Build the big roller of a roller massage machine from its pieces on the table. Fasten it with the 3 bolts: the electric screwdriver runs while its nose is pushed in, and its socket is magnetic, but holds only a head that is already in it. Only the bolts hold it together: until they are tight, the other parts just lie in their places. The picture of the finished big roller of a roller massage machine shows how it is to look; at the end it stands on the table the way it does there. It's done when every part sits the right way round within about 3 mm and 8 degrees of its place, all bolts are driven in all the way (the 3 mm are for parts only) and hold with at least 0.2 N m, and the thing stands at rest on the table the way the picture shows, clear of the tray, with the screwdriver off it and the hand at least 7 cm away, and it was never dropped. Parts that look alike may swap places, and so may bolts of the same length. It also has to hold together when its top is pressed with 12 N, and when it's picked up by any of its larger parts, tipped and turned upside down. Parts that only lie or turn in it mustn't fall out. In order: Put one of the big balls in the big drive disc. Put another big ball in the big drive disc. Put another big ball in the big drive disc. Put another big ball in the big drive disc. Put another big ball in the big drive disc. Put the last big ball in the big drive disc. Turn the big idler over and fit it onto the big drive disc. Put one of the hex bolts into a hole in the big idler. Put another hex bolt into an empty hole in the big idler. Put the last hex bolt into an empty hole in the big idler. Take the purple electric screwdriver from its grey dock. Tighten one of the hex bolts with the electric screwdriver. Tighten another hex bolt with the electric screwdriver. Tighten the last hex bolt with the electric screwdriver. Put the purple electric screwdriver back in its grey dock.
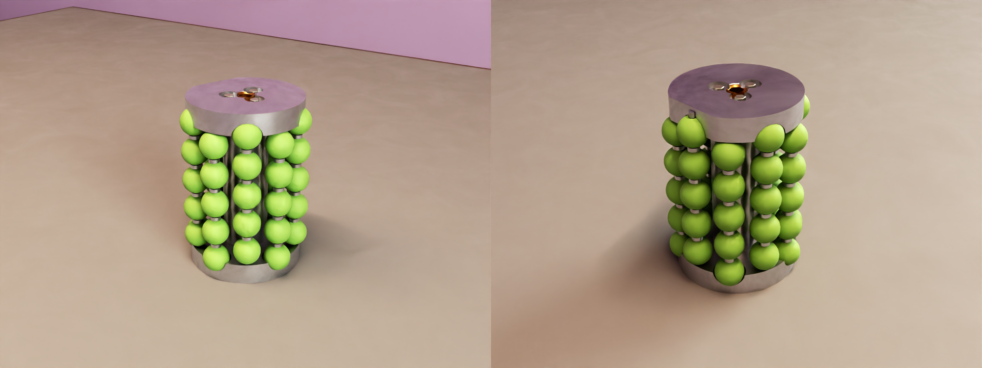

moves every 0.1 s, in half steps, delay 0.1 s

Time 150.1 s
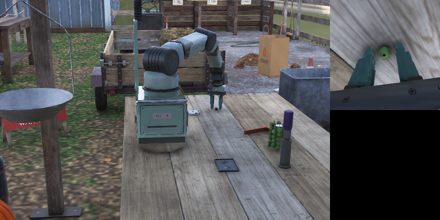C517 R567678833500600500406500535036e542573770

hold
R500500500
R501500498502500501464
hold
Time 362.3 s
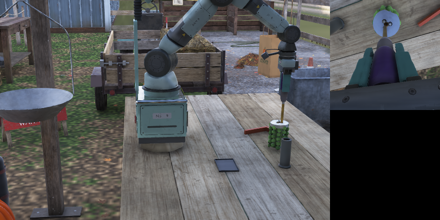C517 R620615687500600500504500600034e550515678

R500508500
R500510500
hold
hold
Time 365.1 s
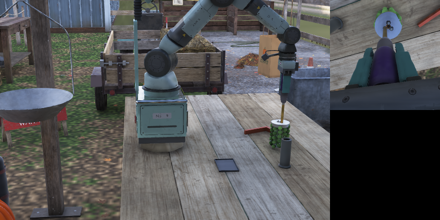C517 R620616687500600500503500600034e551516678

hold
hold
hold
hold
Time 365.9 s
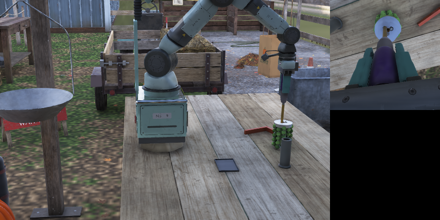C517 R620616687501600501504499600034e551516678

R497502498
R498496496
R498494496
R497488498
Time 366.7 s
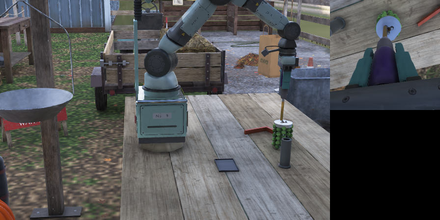C517 R620611687500600500504500600034e549514679

R480496502
R479502504
R483502504
hold
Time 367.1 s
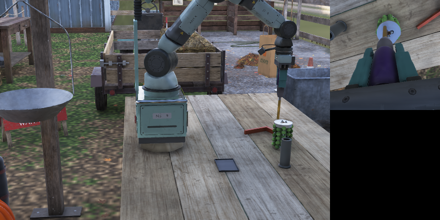C517 R616611687500600500504500600034e546512679

hold
hold
hold
hold
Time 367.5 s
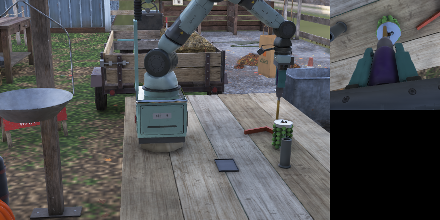C517 R615611688500600500504500600034e545511679

R498498499
hold
hold
hold
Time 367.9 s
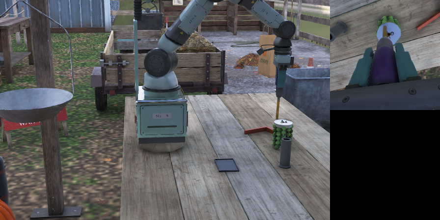C517 R615611687500600500504500600034e545511679

hold
hold
hold
hold
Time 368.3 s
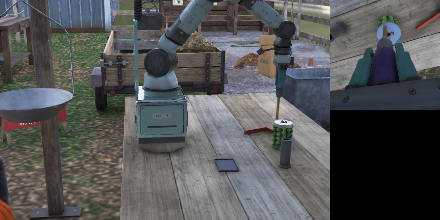C517 R615611687500600500504500600034e545511679

hold
hold
R502500501
R506500501
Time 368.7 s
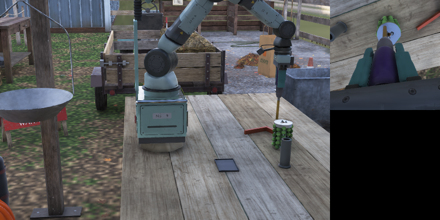C517 R615611687500600500504500600034e545511679

R508500502
R507500504
R507500504
R508498502
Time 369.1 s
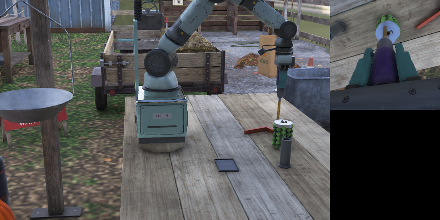C517 R617611688500600500504500600034e546512679

R504500500
R503506499
R500510500
R500506500
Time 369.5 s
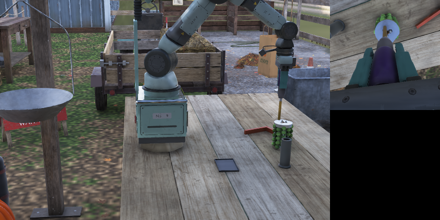C517 R618612688500600500504500600034e548513680

R500504500
R500504500
R500504500
R500504500
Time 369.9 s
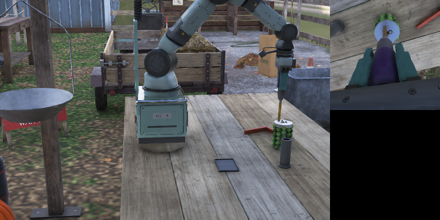C517 R618614688500600500504500600034e548513679

R500504500
R500504500
R500504500
R500504500
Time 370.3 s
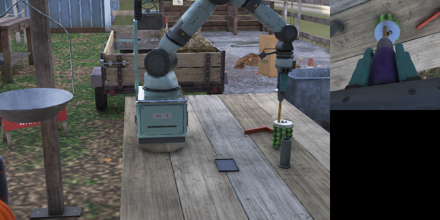C517 R618615688500600500504500600034e549514679

R500506500
R500508500
R500508500
hold
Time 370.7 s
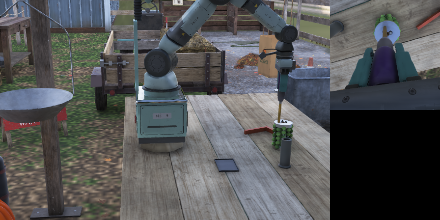C517 R618615688500600500504500600034e549514679

hold
R498506499
hold
hold
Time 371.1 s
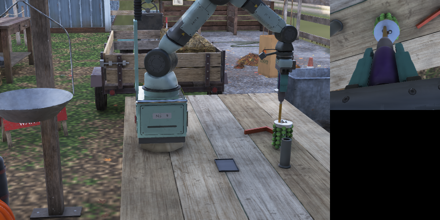C517 R618615689501600500504500600034e549514679

hold
hold
hold
hold
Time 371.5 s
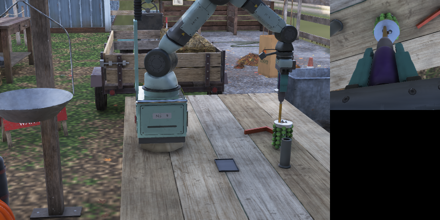C517 R618615689501600500504500600034e549514679

hold
hold
hold
R496500500
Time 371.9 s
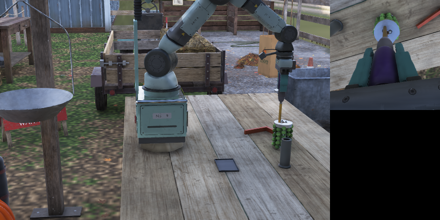C517 R618615689501600500504500600034e549514679

R496492500
R498488499
R502484501
R502488501
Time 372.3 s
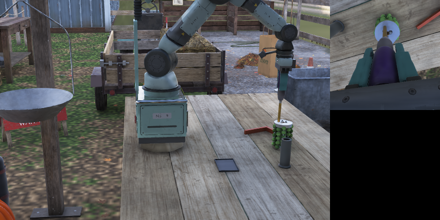C517 R618614688500600500504500600034e548513680

R500494500
R498500499
R500502500
R500502500
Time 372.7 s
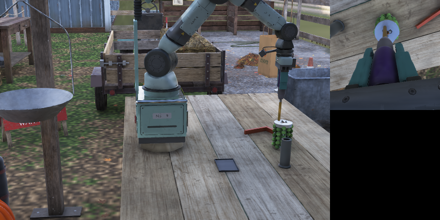C517 R618613688500600500504500600034e548513680

R500504500
R500504500
R500504500
R500502500
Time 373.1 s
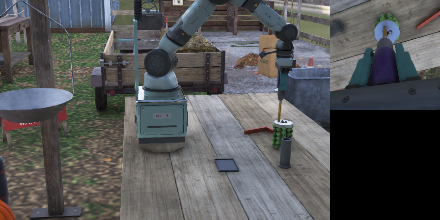C517 R618614689500600500504500600034e548513680

R500502500
R500502500
hold
hold
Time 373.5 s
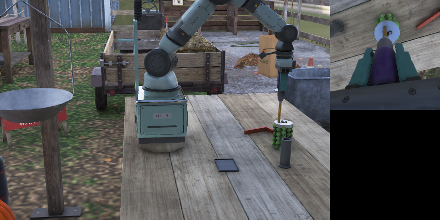C517 R618615688500600500504500600034e549514680

hold
hold
hold
hold
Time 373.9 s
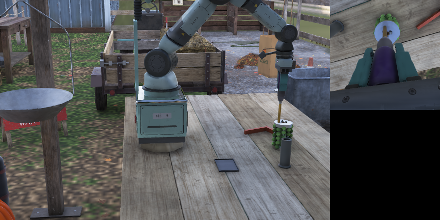C517 R618615688500600500504500600034e549514680

hold
hold
hold
hold
